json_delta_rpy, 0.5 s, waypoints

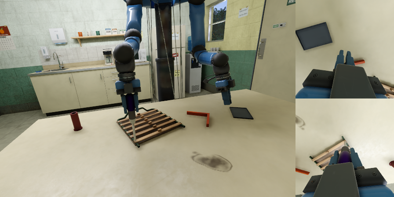R 688 -226 180, 10 2 -100, 18 -98 0, 37. L 523 261 113, 19 18 -96, 70 -71 0, 11. Base. Camera 1224 -130 412, -94 -4 -33, -2 100 -8

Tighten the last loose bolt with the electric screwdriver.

{"right": {"position": {"x": -1.2, "y": 0.5, "z": -6.6}, "grip": 0.29}, "left": {"position": {"x": -0.5, "y": 0.1, "z": 0.3}, "rotation": {"roll": 0.0, "pitch": -0.1, "yaw": 0.0}}}
